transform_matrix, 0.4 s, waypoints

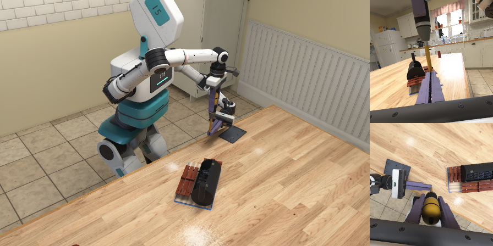R 432 0 272, 0 -1 -100, 0 -100 1, 36. L 431 9 115, 1 -100 -5, -100 -1 0, 3. Base. Camera 935 -1310 1094, -37 75 -55, 88 48 6
right matrix: 1.000 -0.001 0.000 0.432 -0.001 -1.000 -0.007 0.000 0.000 0.007 -1.000 0.272; gripper: 0.036
left matrix: -0.002 -1.000 0.006 0.431 -0.050 -0.006 -0.999 0.009 0.999 -0.002 -0.050 0.115; gripper: 0.003
base: 0.000 0.000 0.000

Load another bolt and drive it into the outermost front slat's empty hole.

right matrix: 1.000 0.012 0.004 0.432 0.012 -1.000 -0.007 -0.001 0.004 0.007 -1.000 0.268; gripper: 0.026
left matrix: 0.001 -1.000 0.004 0.431 0.004 -0.004 -1.000 0.008 1.000 0.001 0.004 0.117; gripper: 0.005
